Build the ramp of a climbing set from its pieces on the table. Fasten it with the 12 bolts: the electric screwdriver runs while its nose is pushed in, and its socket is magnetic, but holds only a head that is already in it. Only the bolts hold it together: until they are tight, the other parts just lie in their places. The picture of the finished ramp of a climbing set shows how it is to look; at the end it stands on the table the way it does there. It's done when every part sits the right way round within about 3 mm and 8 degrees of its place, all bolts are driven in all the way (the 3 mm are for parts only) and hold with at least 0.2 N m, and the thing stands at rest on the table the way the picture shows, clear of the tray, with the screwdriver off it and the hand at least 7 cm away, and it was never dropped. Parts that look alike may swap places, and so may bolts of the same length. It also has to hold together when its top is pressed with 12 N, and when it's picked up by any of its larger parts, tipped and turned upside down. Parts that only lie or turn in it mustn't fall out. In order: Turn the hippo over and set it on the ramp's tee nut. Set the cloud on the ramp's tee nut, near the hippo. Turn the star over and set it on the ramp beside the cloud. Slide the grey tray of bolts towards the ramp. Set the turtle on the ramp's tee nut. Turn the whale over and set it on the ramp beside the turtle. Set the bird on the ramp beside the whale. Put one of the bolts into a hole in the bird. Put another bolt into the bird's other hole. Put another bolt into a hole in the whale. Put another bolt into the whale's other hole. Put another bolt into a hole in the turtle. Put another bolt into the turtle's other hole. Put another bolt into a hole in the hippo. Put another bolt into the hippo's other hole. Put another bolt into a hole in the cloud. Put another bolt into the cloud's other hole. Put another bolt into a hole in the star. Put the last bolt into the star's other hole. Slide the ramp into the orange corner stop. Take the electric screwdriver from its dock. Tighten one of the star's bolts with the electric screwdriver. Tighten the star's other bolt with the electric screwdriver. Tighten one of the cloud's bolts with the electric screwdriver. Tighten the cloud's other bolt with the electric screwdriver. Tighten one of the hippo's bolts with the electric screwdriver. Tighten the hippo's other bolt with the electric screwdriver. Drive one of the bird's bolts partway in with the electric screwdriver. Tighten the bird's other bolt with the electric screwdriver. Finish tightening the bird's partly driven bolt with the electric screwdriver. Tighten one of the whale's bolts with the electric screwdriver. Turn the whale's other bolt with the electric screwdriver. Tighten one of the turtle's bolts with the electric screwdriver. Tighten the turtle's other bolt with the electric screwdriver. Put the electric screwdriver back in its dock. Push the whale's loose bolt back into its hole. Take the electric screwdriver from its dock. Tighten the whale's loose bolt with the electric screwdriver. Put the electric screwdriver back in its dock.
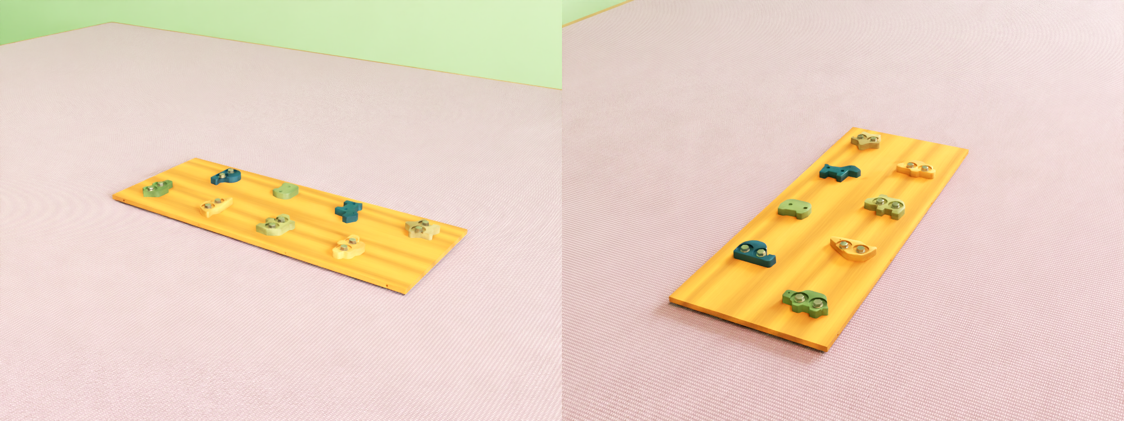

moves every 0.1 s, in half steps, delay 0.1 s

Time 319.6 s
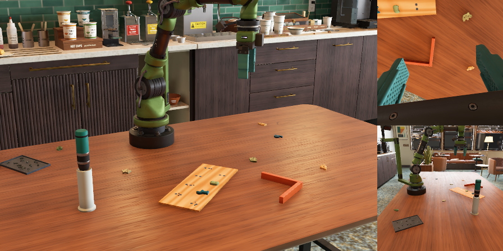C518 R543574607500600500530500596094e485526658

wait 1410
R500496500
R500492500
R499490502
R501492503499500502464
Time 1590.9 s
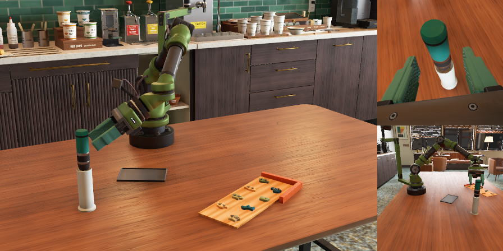C518 R439604544420553472467500594060e493543633

R545454518
R539458515
R532464512
R521474506
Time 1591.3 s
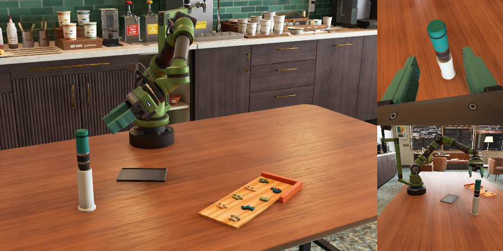C518 R448594548420553472467500594060e495539639

R513484504
R505492503
hold
hold
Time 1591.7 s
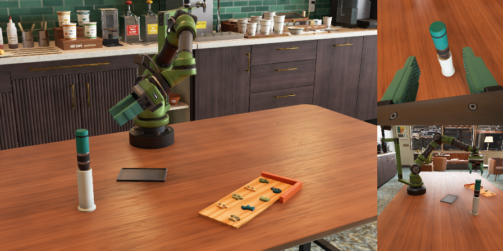C518 R451591549420553472467500594060e495539640

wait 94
R502500501500500500460
R507502499499502497460
R516504499496502494460
R532510503494502490460
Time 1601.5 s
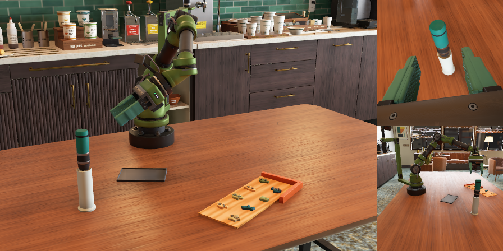C518 R452592549421554473468501595051e495539640

R553518506490504484460
R572526507487506476471
R589530509485508468500
R599536511484510465500
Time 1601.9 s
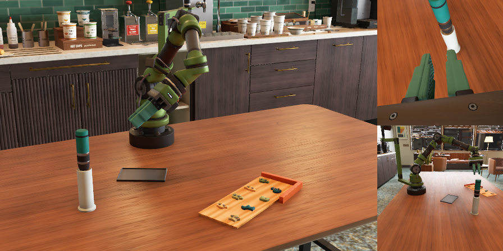C518 R465596550428563470473514595015e496538641

R606540511487512464500
R606542511487512462500
R605542510490512462500
R601542508492514462500
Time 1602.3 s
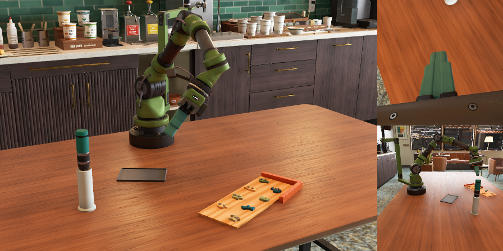C518 R489605552445577468487530595000e499539643

R599542507495518462500
R601544508495518460500
R602546511497518461500
R606548512501520462500
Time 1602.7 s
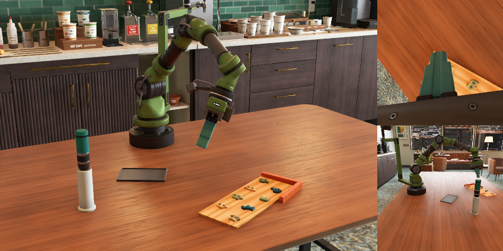C518 R514616554468590471512534593000e503543640

R606548512504520462500
R605550514505522462500
R603548513507522463500
R599548511510522462500
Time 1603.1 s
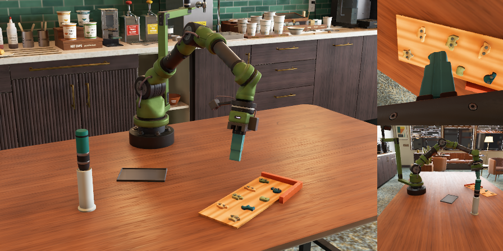C518 R537626557490597478536524590000e507550636

R597550508512524463500
R589550506512522468500
R576548504509518473500
R557542502508514479500
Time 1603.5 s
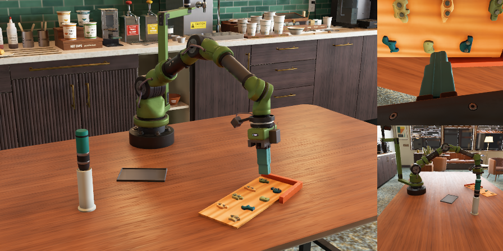C518 R557637558511598486555506584000e510559630

R538532501504508487500
R520522501502504492500
R508514502
R502508501
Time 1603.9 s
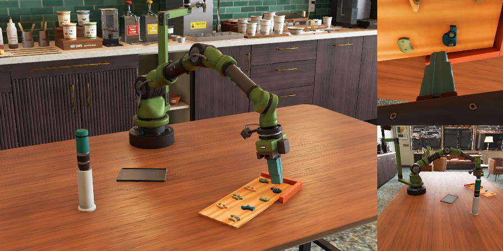C518 R562642559517598488558500581000e511563628

hold
hold
hold
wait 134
R501506498
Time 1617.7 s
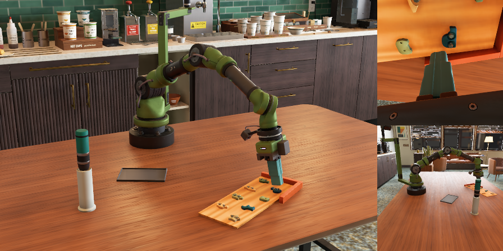C518 R562643559517598488558500581000e511563628

R502514496
R502520496
R501520498
R500514500
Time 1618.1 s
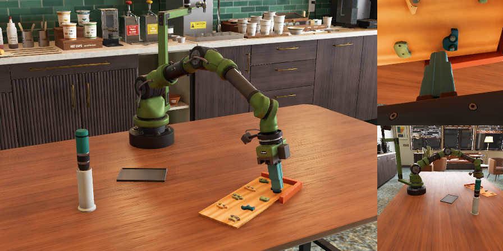C518 R563646558517598488558500581000e511565627

R500510500
R500508500
R500506500
R501502503
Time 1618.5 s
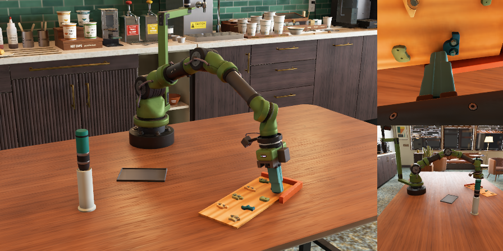C518 R562648558517598488558500581000e512566627

R503500504
R503500504
R501500503
R504500502
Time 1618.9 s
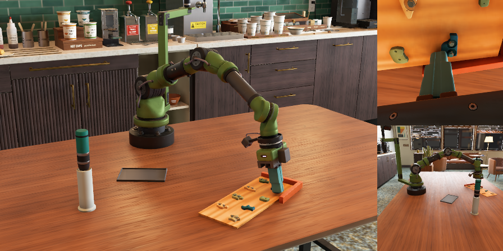C518 R563648559517598488558500581000e512565627

R505500503
hold
R504500502
R505500503
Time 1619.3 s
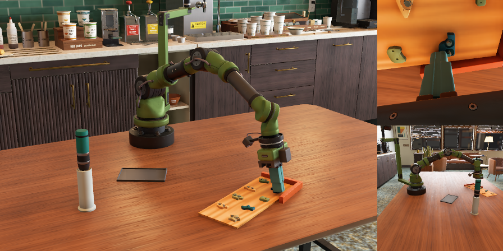C518 R564648559517598488558500581000e512566627

R507500504
hold
hold
R501500503
